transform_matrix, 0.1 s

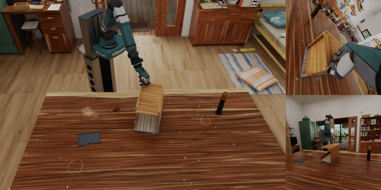R 564 -155 203, 8 -18 -98, 99 -11 10, 3, tips 18 33 106, 18 61 108, 6 43 74. Base. Camera 1321 -1146 1282, -44 57 -69, 79 62 1
matrix: 0.124 0.989 0.082 0.564 0.977 -0.107 -0.184 -0.155 -0.173 0.103 -0.980 0.203; gripper: 0.003; thumb: 0.018 0.033 0.106; index: 0.018 0.061 0.108; middle: 0.006 0.043 0.074
base: 0.000 0.000 0.000

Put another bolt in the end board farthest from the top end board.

matrix: 0.125 0.989 0.083 0.564 0.977 -0.108 -0.184 -0.155 -0.173 0.104 -0.979 0.201; gripper: 0.005; thumb: 0.018 0.032 0.107
